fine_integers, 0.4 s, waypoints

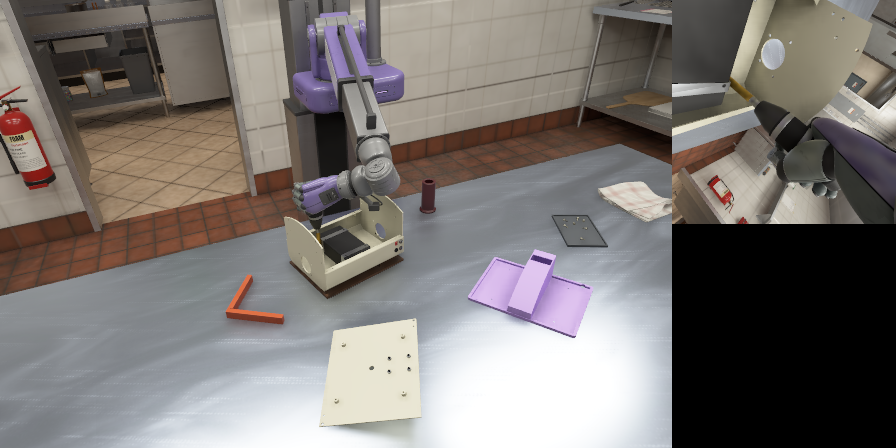R 559 -304 171, -93 -33 -18, 37 -89 -27, 0, tips 37 65 102, 19 31 75, 6 29 74, -8 26 68, -19 28 64. Base. Camera 1535 -523 711, -81 26 -53, 34 94 -6
55914,-30393,17086,22680,7192,-19861,0,3697,6542,10154,1898,3112,7520,550,2881,7397,-821,2599,6832,-1917,2816,6430,0,0,0

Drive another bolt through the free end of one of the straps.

55914,-30393,16886,22777,7206,-19756,0,3419,7501,9530,1991,3101,5201,559,2833,7209,-825,2894,5325,-1755,2840,6362,71,4,1
